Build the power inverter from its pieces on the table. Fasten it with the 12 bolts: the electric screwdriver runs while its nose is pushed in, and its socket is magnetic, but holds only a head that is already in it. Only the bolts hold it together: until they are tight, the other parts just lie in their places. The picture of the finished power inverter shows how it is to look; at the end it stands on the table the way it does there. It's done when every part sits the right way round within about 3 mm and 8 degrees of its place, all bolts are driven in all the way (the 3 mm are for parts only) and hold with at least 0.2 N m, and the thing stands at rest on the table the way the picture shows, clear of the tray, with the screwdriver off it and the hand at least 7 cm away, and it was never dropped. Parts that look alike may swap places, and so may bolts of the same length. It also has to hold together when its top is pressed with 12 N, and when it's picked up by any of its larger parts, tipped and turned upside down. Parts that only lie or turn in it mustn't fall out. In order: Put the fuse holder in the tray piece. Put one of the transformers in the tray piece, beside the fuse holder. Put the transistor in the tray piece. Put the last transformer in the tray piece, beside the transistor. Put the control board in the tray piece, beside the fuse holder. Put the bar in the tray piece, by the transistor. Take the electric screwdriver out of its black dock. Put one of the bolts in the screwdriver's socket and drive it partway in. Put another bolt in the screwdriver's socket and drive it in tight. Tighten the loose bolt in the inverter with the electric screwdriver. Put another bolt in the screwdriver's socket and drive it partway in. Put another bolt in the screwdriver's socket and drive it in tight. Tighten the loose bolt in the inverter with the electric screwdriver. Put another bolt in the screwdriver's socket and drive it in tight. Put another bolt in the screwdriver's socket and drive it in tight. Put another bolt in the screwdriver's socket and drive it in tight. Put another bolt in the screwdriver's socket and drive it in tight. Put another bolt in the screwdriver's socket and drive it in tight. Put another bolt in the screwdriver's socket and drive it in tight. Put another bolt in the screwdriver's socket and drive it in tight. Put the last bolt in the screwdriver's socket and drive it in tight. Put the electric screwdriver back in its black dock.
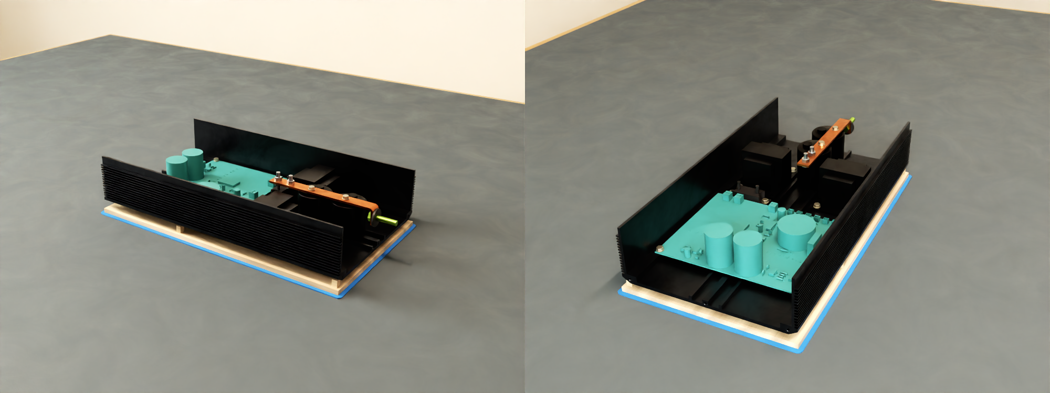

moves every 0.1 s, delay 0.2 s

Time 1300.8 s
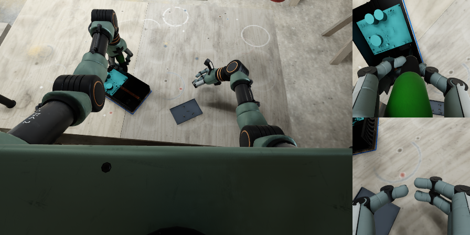C569 R525688376440573532560514579008t500487629i512512630m488512631e560622281 L436671386498600500582502557020t500519645i512484646m488481646e439601307

hold
hold
hold
hold
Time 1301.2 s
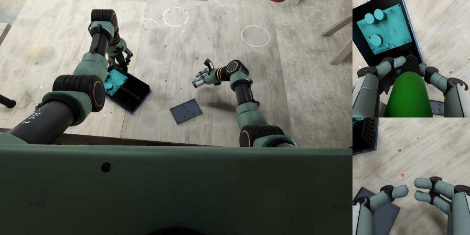C569 R525688376440573532560514579008t500487629i512512630m488512631e560622281 L436671386498600500582502557020t500519645i512484646m488481646e440601307

hold
hold
L499505496
hold
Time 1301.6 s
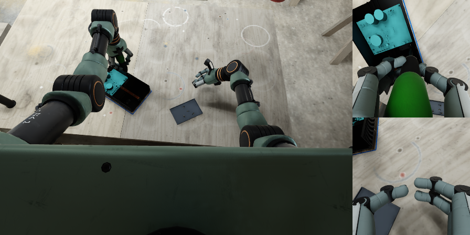C569 R525688376440573532560514579008t500487629i512512630m488512631e560622281 L436671386498600500582502557020t500519645i512484646m488481646e439601307

L500504497
L500504497
hold
L500505497t500473487i500521491m500523490
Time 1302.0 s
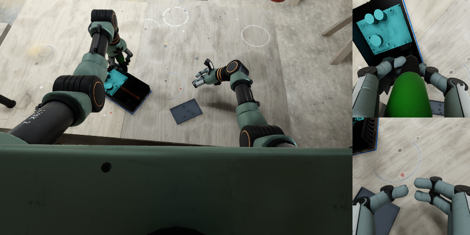C569 R525688376440573532560514579008t500487629i512512630m488512631e560622281 L436671386498600500582502557020t500519645i512484646m488481646e439601307

Lt500488496i500509497m500510497
Lt500501500i500499500m500499500
Lt500502500i500498500m500498500
Lt500503500i500497500m500498500
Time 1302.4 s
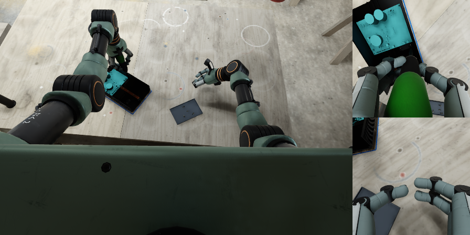C569 R525688376440573532560514579008t500487629i512512630m488512631e560622281 L436671386498600500582502557022t500520645i512482646m488480646e439601307

Lm500498500
Lt500502500
Lt500501500
Lt500499500
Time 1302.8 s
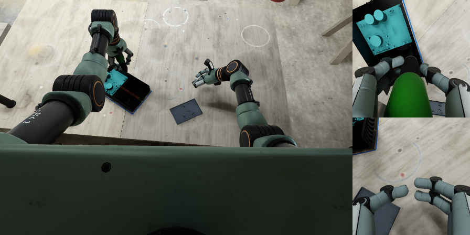C569 R525688376440573532560514579008t500487629i512512630m488512631e560622281 L436671386498600500582502557028t500523645i512480646m488478646e439601307

Lt500499500i500498500
L500505496499500499500t500501500i500497500
Lm500499500
L500504496499500500500t500499500i500502500m500501500
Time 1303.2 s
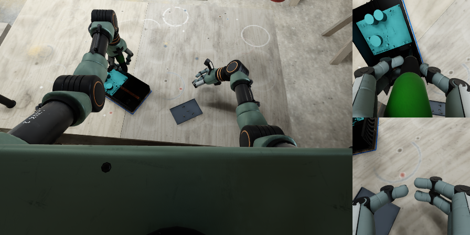C569 R525688376440573532560514579008t500487629i512512630m488512631e560622281 L436671386498600500582502557028t500523645i512478646m488477646e439601307

Lt500496500i500504500m500504500
Li500504500
Lt500496500i500504500
Lt500501500i500499500m500499500
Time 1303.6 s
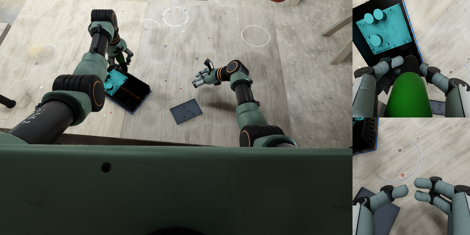C569 R525688376440573532560514579008t500487629i512512630m488512631e560622281 L436671386498600499582502557025t500522645i512480646m488479646e439601307

L500505496t500490497i500507498m500507498
Lt500478490i500517493m500518494
Lt500467482i500526488m500526489
Lt500469483
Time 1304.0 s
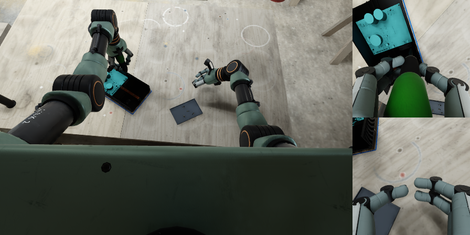C569 R525688376440573532560514579008t500487629i512512630m488512631e560622281 L436671386498600499582502557022t500520645i512482646m488480646e439601307

Lt500469483m500526489
hold
hold
hold
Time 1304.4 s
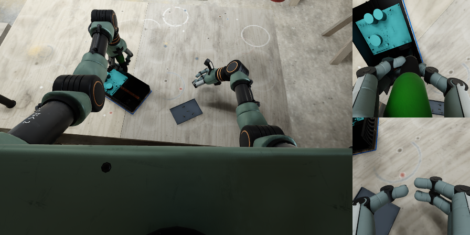C569 R525688376440573532560514579008t500487629i512512630m488512631e560622281 L436671386498600500582502557020t500519644i512483646m488481646e439601307

hold
hold
hold
hold
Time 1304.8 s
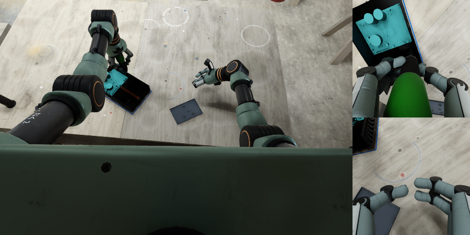C569 R525688376440573532560514579008t500487629i512512630m488512631e560622281 L436671386498600500582502557020t500519644i512483646m488481646e439601307

hold
hold
hold
Li500524490
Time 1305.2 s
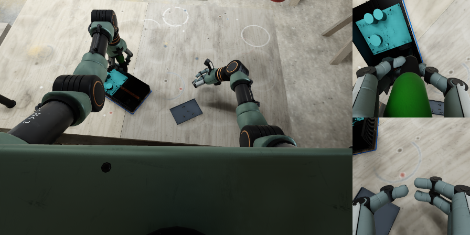C569 R525688376440573532560514579008t500487629i512512630m488512631e560622281 L436671386498600500582502557020t500519644i512483646m488481646e439601307

hold
hold
hold
hold
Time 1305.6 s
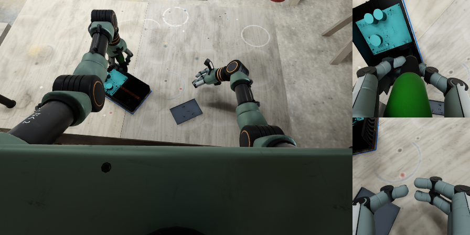C569 R525688376440573532560514579008t500487629i512512630m488512631e560622281 L436671386498600500582502557020t500519644i512483646m488481646e439601307

hold
hold
hold
hold
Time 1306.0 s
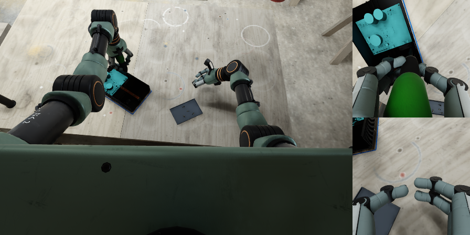C569 R525688376440573532560514579008t500487629i512512630m488512631e560622281 L436671386498600500582502557020t500519644i512483646m488481646e439601307

hold
hold
hold
hold
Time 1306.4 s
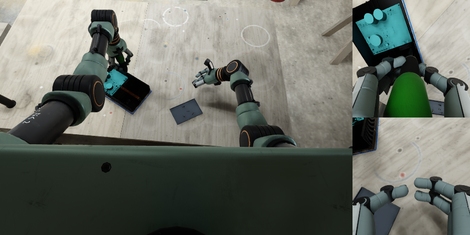C569 R525688376440573532560514579008t500487629i512512630m488512631e560622281 L436671386498600500582502557020t500519644i512483646m488481646e439601307

hold
hold
hold
Rt500501501i500499500m500499500
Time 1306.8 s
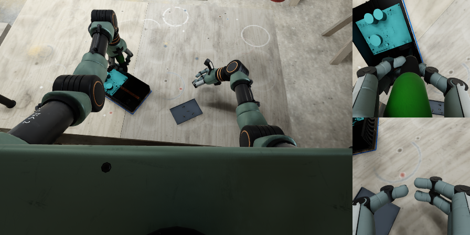C569 R525688376440573532560514579008t500487629i512512630m488512631e560622281 L436671386498600500582502557020t500519644i512483646m488481646e439601307

R502500496500499499500t500502500 L500504496
R506501491499498497500t500504499i500497499m500497499 L500503497
R512503483497497493500t500506497i500496498m500495498 L500500497
R516505475496496489500t500499500i500499500m500499500 L501496497
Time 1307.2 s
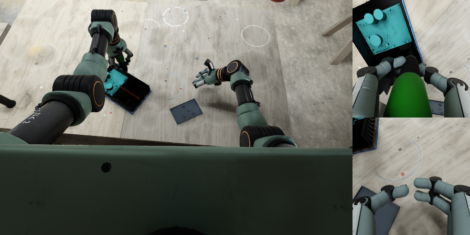C569 R526688374441575531559513580005t500489629i512511630m488511631e560622279 L436671386498600499582502557020t500519644i512483646m488481646e439601307

R520507468495495487500 L501489497i500524489
R524509464494494485500t500497502m500502501 L501479498
R526509460494495484500 L502469498499501499500
R525509460494496484500 L504468496499502498500
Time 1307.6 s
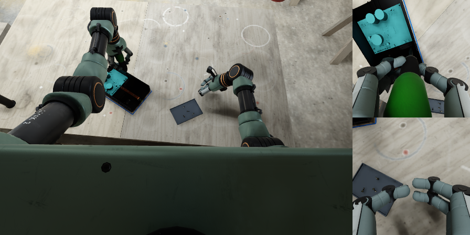C569 R536692361455587521555508583004t500489629i512510630m488510630e562626269 L437667385498600499582502557020t500519644i512483646m488481646e440602305

R525509460493497484500 L510474493498505495500
R525509461493497483500 L518484491497508491500
R525509463493498483500 L525494488496511487500
R525509462493500483500 L531500485495514484500
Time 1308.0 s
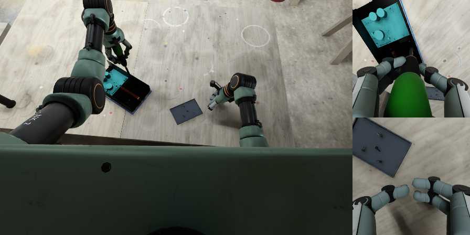C569 R547696344477597511552503585005t500488630i512510630m488510630e561629258 L441657383506600496586497550020t500519644i512483646m488481646e440602305

R523508464494501484500 L533503483496515482500
R521508467494501485500 L535505481497515480500
R515505476496500489500 L534505481498513480500m500526488
R509503484497500493500 L536506481498513479500
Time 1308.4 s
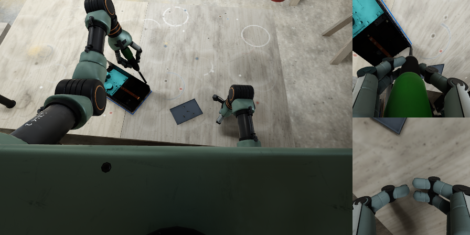C569 R558700329500600502553498585005t500488630i512510630m488510630e558631248 L456659377530595487592476531020t500519644i512483646m488481646e440604304

R504501492499501496500 L536506481499512479500
L537506480500511479500
L538506480500511478500
L538506482501509477500
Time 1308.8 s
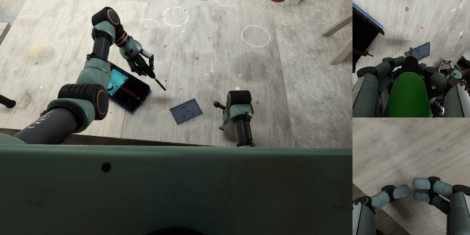C569 R561701325508600499553497585005t500488630i512510630m488510630e557631245 L473662368554581477584448516020t500519644i512483646m488481646e441606301

L535505484502507479500
L531505484502506481500
L523504487502504485500
L513501492502502491500
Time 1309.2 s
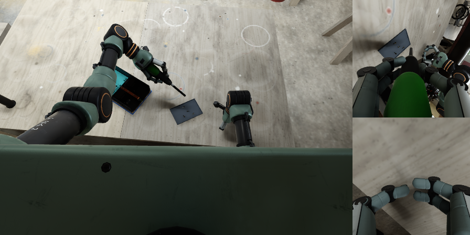C569 R561701325508600499553496585005t500488630i512510630m488510630e557631246 L489665362574561471564424505020t500519644i512483646m488481646e444607301

L506499495501501496500
L502499497
hold
hold
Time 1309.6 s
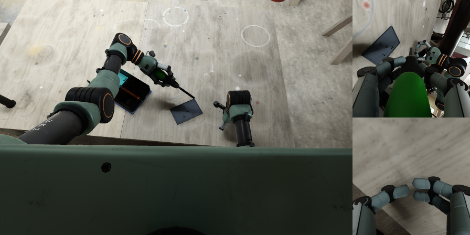C569 R561701325507600499553496585005t500488630i512510630m488510630e557631246 L493665360578555470558418502020t500519644i512483646m488481646e445607301

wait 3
B500501500
B503508500
B508521500
Lt500470484 B513536500
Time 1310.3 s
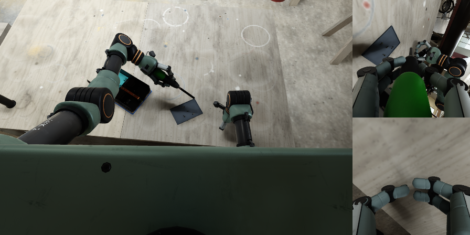C569 R560701325507600500553497585005t500488630i512510630m488510630e555631246 L493665360578555471558419502020t500519644i512483646m488481646e443607301

B517547500
B520554501
B520556501
B519552500
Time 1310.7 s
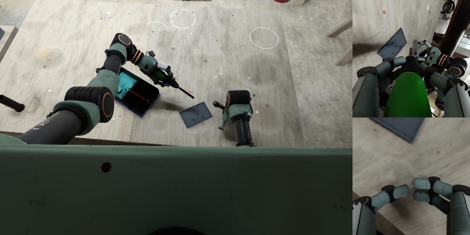C569 R560701325507600499553497585005t500488630i512510630m488510630e555631246 L492665360578555471558419502020t500519644i512483646m488481646e444607302

B517546500
B513536500
B508523500
hold
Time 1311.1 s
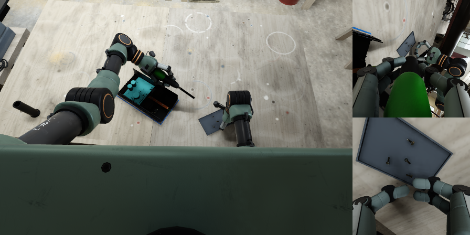C569 R562701324508600499553496585005t500488630i512510630m488510630e558631245 L494666359579554470558418503020t500519644i512483646m488481646e446607300

hold
hold
hold
hold
